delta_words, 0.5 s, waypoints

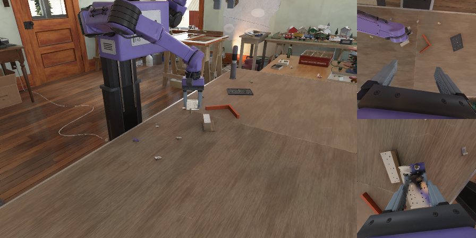R 62 436 1028, 0 100 0, -100 0 3, 53. L 181 33 1067, 0 100 0, 64 0 77, 94. Base. Camera 524, 0 45 89, 100 0 0

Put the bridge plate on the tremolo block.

R right 37 down 2 near 28 close 10 L right 0 tipaway 0 B500500500
